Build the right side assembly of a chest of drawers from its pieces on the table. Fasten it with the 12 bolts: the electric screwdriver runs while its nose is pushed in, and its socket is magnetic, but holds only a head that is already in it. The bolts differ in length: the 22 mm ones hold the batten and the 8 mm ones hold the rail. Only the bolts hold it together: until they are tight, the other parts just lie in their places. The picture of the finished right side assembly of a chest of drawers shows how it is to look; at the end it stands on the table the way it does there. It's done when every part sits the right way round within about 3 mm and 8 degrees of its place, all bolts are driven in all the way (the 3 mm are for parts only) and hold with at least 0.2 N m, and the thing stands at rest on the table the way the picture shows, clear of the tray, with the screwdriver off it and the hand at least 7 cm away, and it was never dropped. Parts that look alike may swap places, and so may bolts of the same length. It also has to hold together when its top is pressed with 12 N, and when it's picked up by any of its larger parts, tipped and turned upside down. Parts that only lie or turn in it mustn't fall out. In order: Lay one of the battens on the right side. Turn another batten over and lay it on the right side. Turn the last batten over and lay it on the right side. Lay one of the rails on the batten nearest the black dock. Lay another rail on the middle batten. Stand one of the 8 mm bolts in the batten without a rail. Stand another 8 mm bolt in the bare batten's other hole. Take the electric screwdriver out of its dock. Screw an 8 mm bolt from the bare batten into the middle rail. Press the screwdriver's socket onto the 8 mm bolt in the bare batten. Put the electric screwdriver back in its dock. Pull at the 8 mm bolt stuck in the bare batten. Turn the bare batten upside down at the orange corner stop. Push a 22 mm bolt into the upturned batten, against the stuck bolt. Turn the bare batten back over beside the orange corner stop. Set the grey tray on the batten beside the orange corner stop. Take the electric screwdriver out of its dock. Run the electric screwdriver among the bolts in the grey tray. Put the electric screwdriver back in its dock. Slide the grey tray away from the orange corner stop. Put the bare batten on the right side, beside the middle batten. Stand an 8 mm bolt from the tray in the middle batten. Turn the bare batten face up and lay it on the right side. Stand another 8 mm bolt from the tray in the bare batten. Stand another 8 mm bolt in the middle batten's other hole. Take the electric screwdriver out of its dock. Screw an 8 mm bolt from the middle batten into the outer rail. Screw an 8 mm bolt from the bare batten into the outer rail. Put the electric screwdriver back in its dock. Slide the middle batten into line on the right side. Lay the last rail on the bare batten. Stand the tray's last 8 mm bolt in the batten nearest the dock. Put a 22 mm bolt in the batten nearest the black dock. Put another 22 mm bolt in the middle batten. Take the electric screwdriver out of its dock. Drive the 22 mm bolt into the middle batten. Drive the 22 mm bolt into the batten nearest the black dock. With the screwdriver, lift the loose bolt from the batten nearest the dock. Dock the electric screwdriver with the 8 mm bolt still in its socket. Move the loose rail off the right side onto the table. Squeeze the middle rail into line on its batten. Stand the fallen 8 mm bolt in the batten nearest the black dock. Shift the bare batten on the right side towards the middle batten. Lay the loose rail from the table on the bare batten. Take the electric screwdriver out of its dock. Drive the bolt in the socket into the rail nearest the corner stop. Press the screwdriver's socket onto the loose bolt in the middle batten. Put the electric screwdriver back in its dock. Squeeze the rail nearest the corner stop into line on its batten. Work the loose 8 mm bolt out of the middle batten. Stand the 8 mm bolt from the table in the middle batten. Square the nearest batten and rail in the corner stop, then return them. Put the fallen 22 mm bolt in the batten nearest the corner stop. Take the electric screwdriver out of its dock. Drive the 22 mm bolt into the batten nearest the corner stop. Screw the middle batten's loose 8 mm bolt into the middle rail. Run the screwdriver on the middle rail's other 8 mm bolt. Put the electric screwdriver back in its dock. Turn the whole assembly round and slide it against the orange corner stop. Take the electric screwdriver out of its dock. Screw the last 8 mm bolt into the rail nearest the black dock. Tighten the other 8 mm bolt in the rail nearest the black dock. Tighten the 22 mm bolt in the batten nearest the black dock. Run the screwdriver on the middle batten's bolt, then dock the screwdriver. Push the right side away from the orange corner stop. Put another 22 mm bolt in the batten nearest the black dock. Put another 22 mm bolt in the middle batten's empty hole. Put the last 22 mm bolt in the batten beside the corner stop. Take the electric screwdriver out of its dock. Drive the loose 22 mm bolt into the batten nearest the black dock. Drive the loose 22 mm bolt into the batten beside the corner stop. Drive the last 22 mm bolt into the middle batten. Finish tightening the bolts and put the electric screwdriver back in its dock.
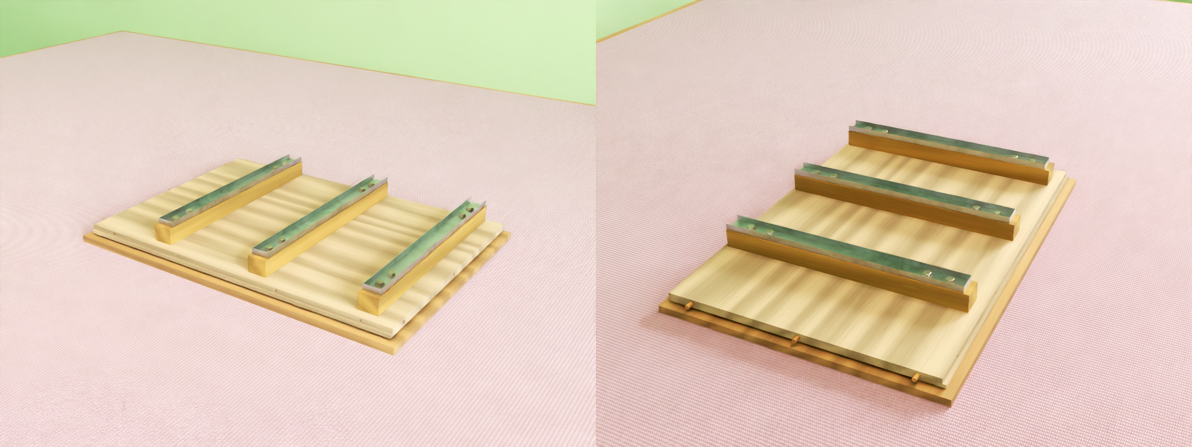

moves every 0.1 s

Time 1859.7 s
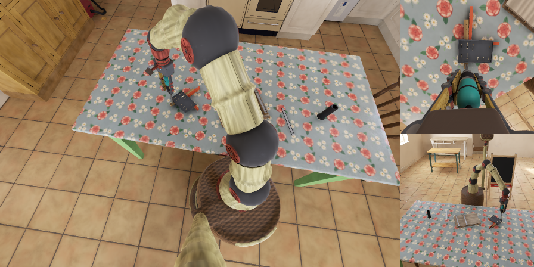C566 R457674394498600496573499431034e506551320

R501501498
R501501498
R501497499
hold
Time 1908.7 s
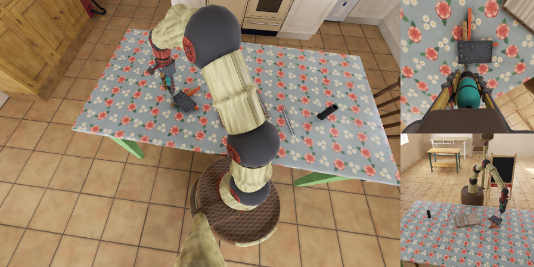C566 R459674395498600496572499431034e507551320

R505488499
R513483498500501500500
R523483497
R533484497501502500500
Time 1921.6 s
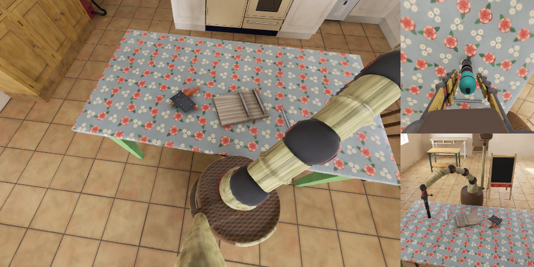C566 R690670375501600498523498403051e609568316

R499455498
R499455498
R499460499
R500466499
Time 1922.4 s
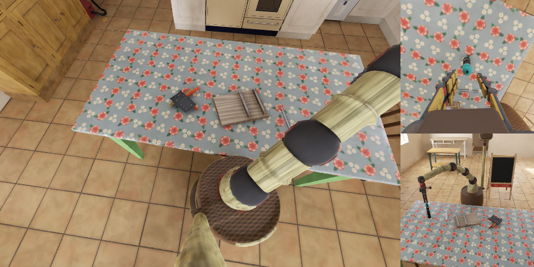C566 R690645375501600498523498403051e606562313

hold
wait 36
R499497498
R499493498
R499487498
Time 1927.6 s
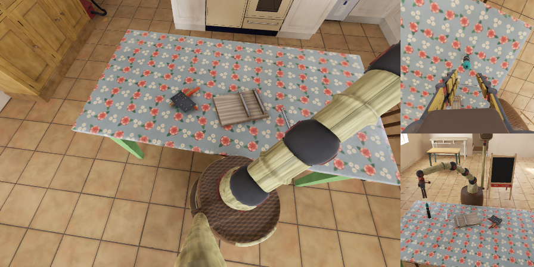C566 R690628375501600498523498403051e605560313

B504509500
B509519500
B514529500
B519538500
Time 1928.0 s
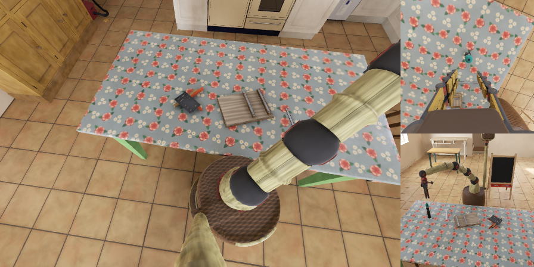C566 R688628375501600498523498403051e603559313

B523545500
B526552500
B528557500
B529560500
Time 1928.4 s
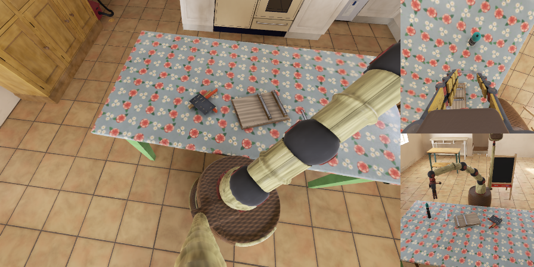C566 R689628375501600498523498403051e608560312

B530561500
B530561500
B529559500
B527555500
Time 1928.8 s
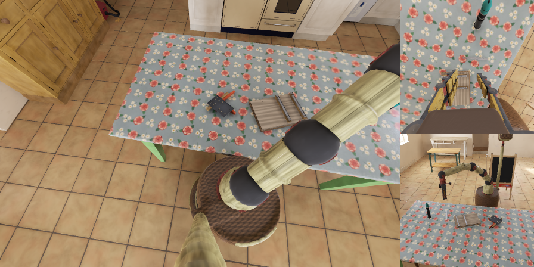C566 R690628375501600498523498403051e606560313

B525550500
B521543501
R500499498 B517534501
B512525500
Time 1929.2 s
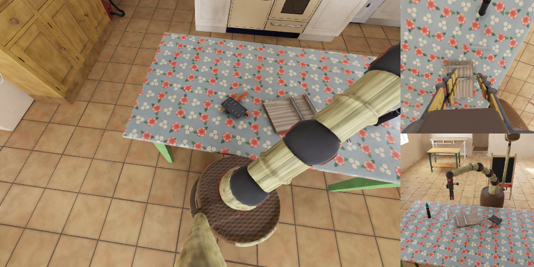C566 R691628375501600498523498403051e609560312

B507515500
hold
hold
hold
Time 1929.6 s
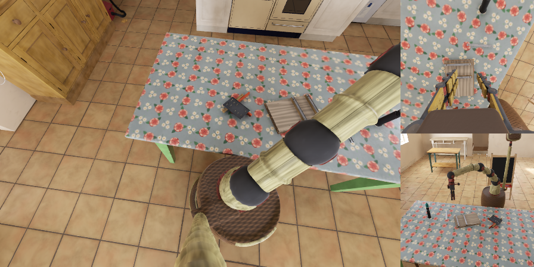C566 R691628375501600498523498403051e606561313

hold
hold
hold
hold
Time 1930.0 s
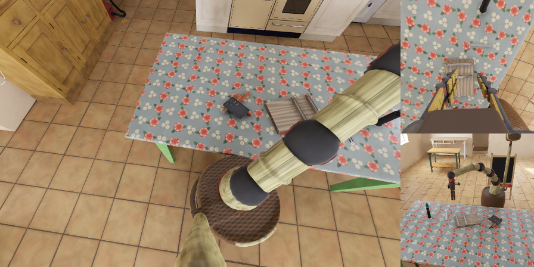C566 R690628375501600498523498403051e605560313

hold
hold
hold
hold
R497499498500499500540
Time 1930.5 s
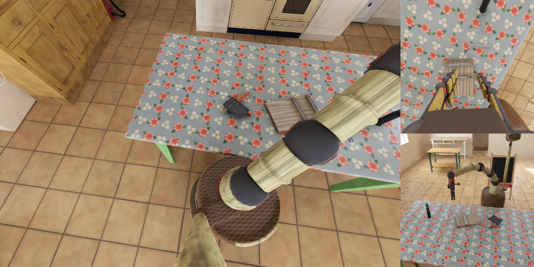C566 R690628375501600498523498403051e605560313

R493501499500497500540
R485504500500494500540
R475508501501490500540
R466513502501486500540
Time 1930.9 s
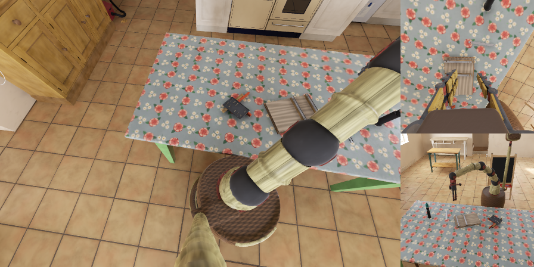C566 R685630375501600498529498404052e600556311

R458517502501482500540
R454520503501480500540
R451520503501479501533
R450520503500478501500
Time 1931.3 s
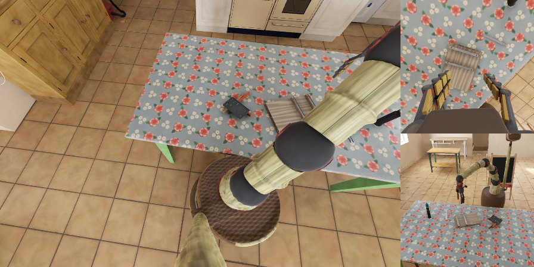C566 R666640377501600500557499418091e589548308

R450520503500478501500
R449521503501478501500
R449521503501479501500
R450520503501479501500
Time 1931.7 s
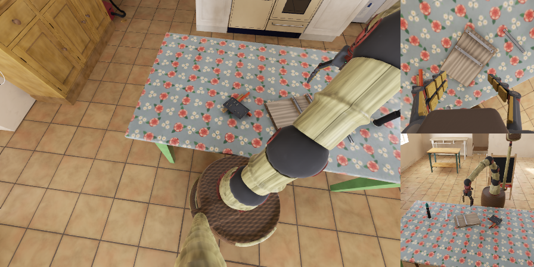C566 R647648379501600500578499437107e578543306

R451520504501479501500
R452521504500478502500
R452521504500478502500
R453522504501479501500
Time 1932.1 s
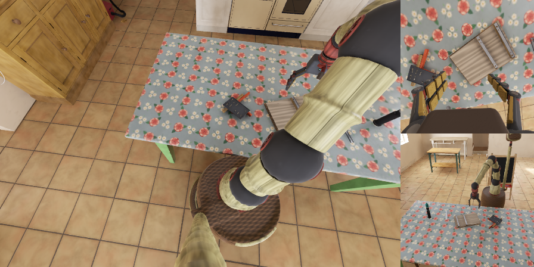C566 R624659382500600500595500469107e571541306

R453520504501479501500
R452520503500478501500
R451520503500478502500
R450521502500479502500
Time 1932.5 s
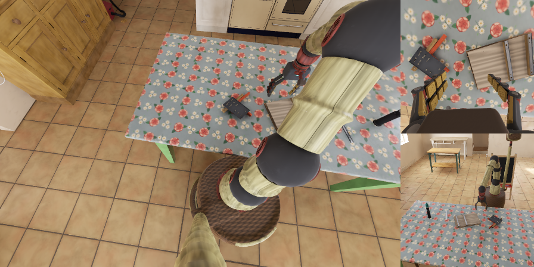C566 R603669384499600500600501501107e564541307

R450521502501479501500
R450522502501479501500
R451521502500478502500
R453521502500478502500
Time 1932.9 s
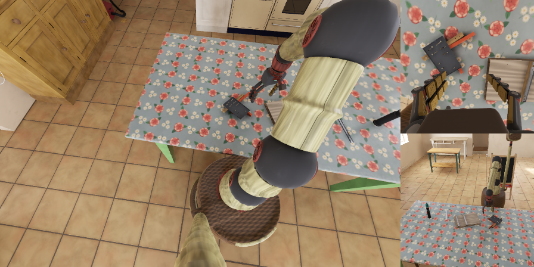C566 R582679385498600499594502533107e557542310

R453520502500479502500
R455520501500480502500
R461520502500483501500
R469520501500486501500
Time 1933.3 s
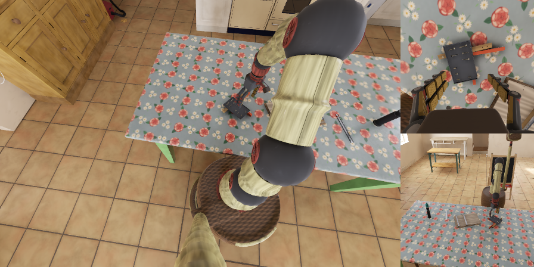C566 R564688386498600498581503559107e551545315

R477518501501491501500
R486514501501495501500
R494510500
R498506500500499501500
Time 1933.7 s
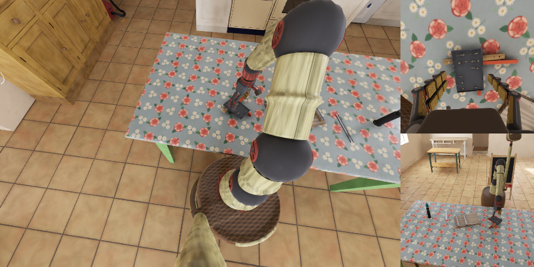C566 R557695387498600498575503567107e549548319

R499503500
hold
hold
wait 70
R499500499
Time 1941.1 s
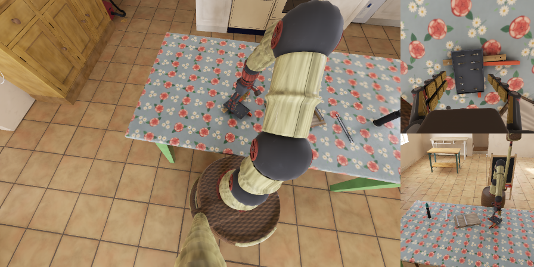C566 R557697387497600498574504567107e549549320

R499501499
R500503499500499500500
R501505500
R501508499501498500500
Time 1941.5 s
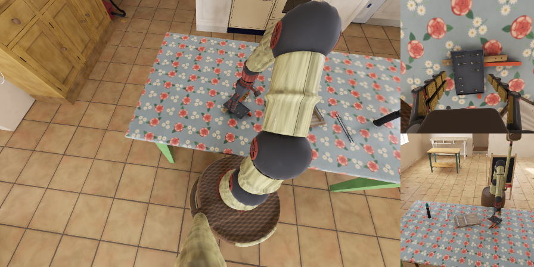C566 R557698387497600497574504568107e550550322

R501510499501498500500
R501510499500498500500
R501509500500498500500
R500507499
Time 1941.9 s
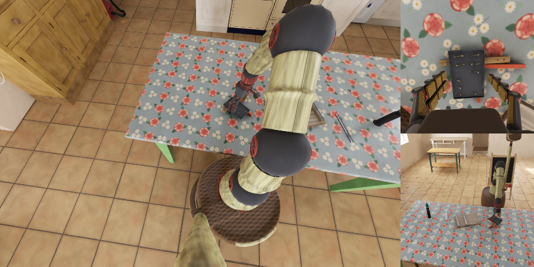C566 R557703388497600497572504570107e550552324

R500506499
R499504499
R499503499
R499502499
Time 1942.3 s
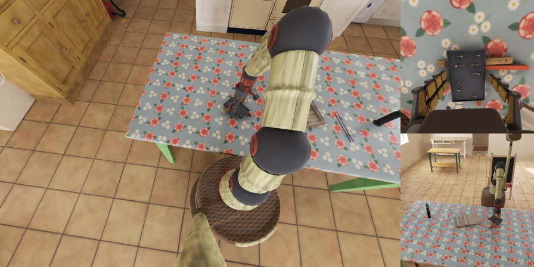C566 R557706388497600498571504570107e550554326

R500501498
R500500498
R500500499
hold
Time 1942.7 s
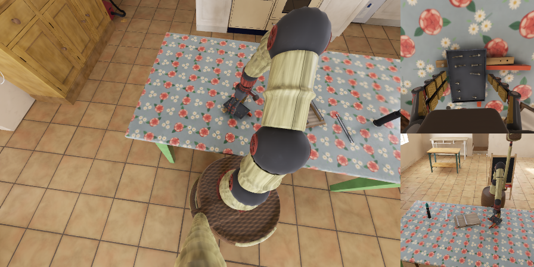C566 R557707387497600498571504570107e551554326

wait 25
R499498499
R499497499
hold
hold
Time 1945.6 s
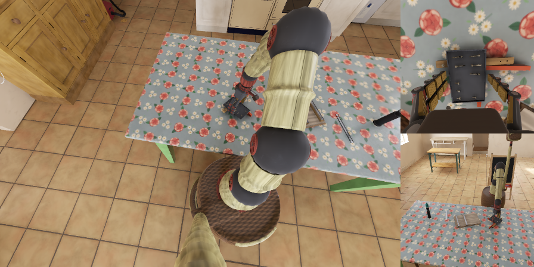C566 R557707387497600498571504570107e550554326

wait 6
R500498500500500500496
hold
hold
R499498498500500500506
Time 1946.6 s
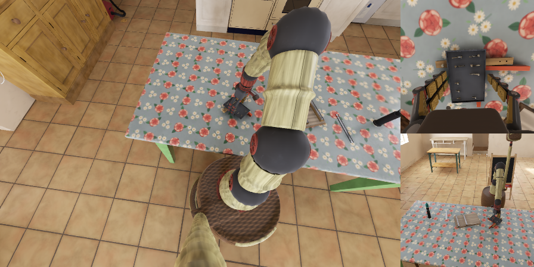C566 R557707388497600498571504570102e551554326

R499498498500500500504
hold
hold
hold
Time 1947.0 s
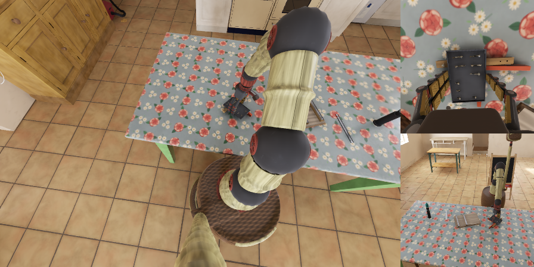C566 R557707388497600497571504570099e551554326

R500499499501500500497
hold
hold
hold
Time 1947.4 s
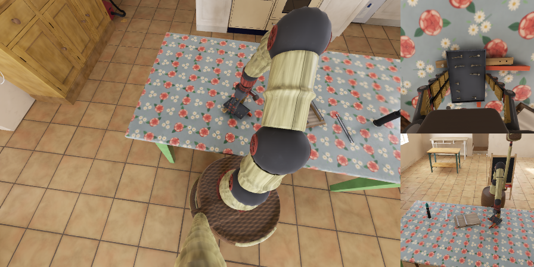C566 R557707388497600498571504570096e551554326

hold
hold
R499498499500500500494
hold
hold
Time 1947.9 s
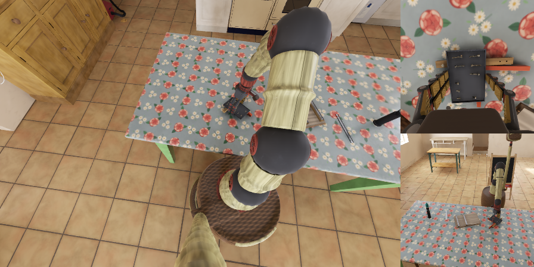C566 R557707388497600498571504570096e550554326

hold
hold
hold
hold
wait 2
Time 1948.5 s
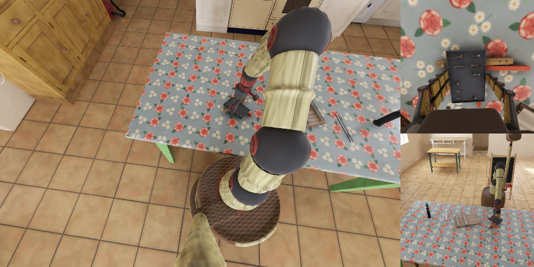C566 R557707388497600498571504570096e550554326

R500498499500500500490
hold
hold
hold
hold
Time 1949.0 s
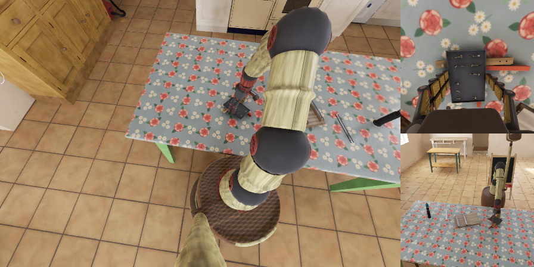C566 R557707388497600498571504570096e551554326

hold
hold
hold
hold
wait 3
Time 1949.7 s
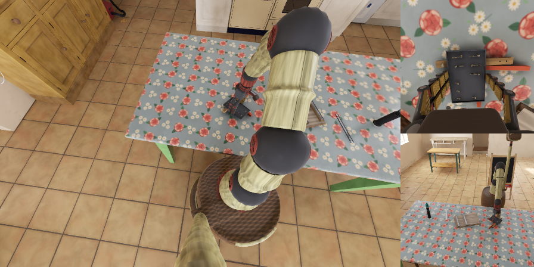C566 R557707388497600498571504570095e551554326

hold
hold
hold
hold
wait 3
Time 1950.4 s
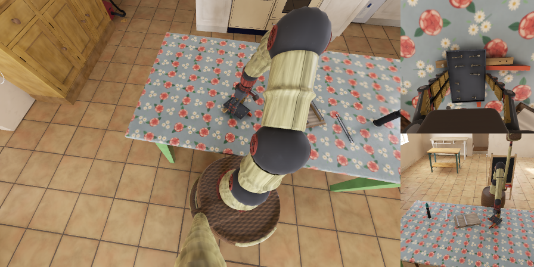C566 R557707388497600498571504570095e551554326

hold
hold
hold
hold
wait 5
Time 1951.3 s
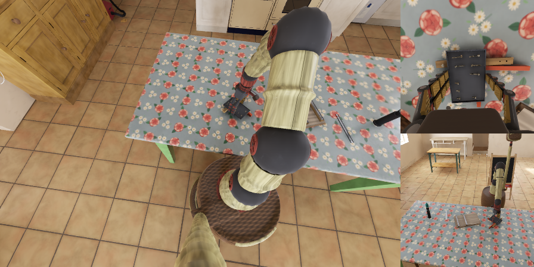C566 R557707388497600498571504570095e551554326

hold
hold
hold
hold
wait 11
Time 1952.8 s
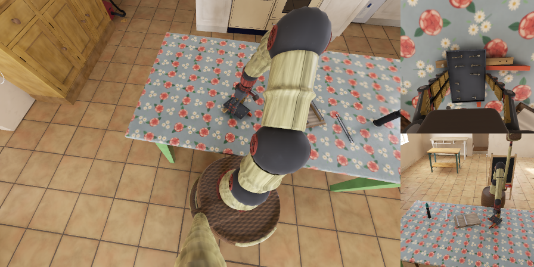C566 R557707388497600498571504570095e551554326

hold
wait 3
R499498499
R499497499
hold
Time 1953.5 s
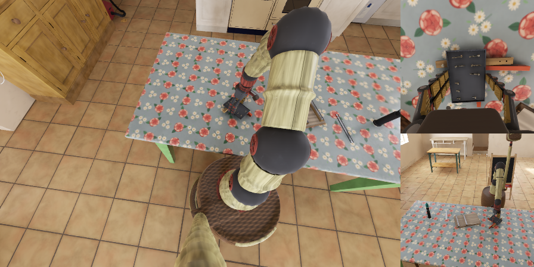C566 R557707388497600498571504570095e550554326

R499496499
R499495499
R500494499
R500493499501500499500
